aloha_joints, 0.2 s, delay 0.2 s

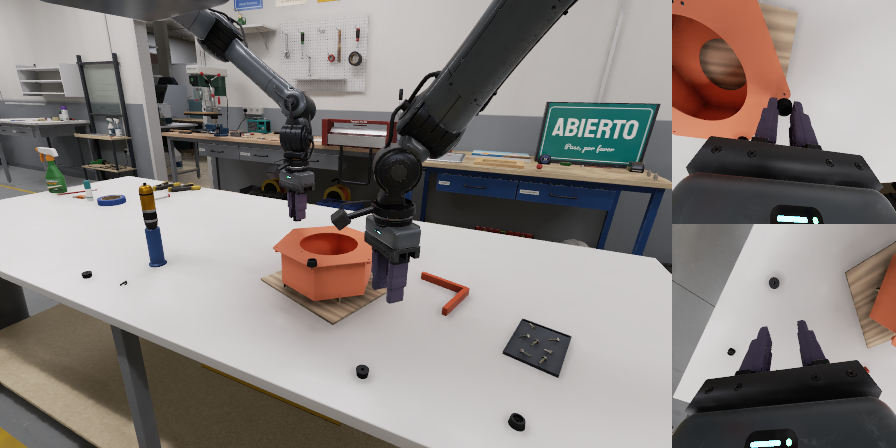R joints 57 67 -122 116 -33 -35 153, 202 -335 920, 0 -1 -100, 48 88 -1, 38. L joints 70 12 -120 82 -54 -15 153, 396 61 924, 0 0 -100, 14 99 0, 20. Torso joints 662. Base. Camera -272 -577 1221, 75 57 -33, 61 -80 2
[1.228, 0.207, -2.092, 1.440, -0.945, -0.260, 2.671, 0.22, 0.996, 1.170, -2.134, 2.025, -0.579, -0.613, 2.666, 0.40, 0.662, 0.000, 0.000, 0.000]

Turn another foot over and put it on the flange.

[1.227, 0.206, -2.092, 1.436, -0.943, -0.260, 2.669, 0.13, 0.734, 1.060, -2.088, 1.847, -0.329, -0.640, 2.660, 0.40, 0.663, 0.000, 0.000, 0.000]
